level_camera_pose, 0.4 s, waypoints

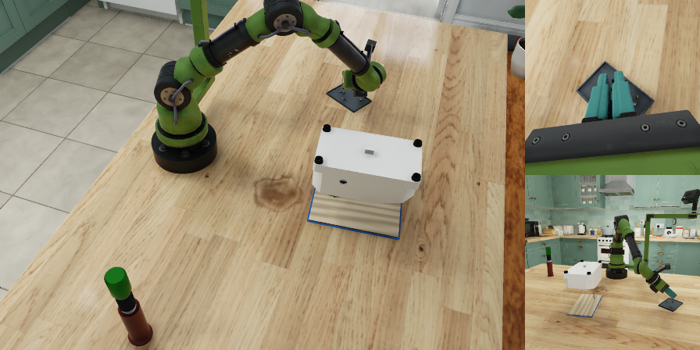R 268 843 1134, 0 64 77, 100 0 0, 8. Camera 904, 0 74 67, 100 0 0
R567711534500564577600500500008

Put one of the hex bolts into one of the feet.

R557691505494591541599500514006
